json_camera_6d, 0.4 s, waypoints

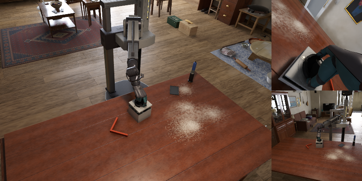R 37 81 1453, -10 78 62, 61 54 -58, 77, tips 15 1 123, 24 94 122, 6 93 124, -8 28 63, -17 31 57. Base. Camera 1919, 3 -75 -66
{"arm": {"position": [0.037, 0.081, 1.453], "rotation": [0.787, -0.321, 0.526, 0.609, 0.540, -0.581], "gripper": 0.077, "thumb": [0.015, 0.001, 0.123], "index": [0.024, 0.094, 0.122], "middle": [0.006, 0.093, 0.124], "ring": [-0.008, 0.028, 0.063], "little": [-0.017, 0.031, 0.057]}, "base": [0.000, 0.000, 0.000]}

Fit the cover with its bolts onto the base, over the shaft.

{"arm": {"position": [0.036, 0.085, 1.457], "rotation": [0.787, -0.321, 0.527, 0.609, 0.539, -0.582], "gripper": 0.062, "thumb": [0.016, 0.026, 0.121], "index": [0.023, 0.085, 0.123], "middle": [0.006, 0.079, 0.123], "ring": [-0.008, 0.029, 0.062], "little": [-0.016, 0.031, 0.058]}, "base": [0.000, 0.000, 0.000]}
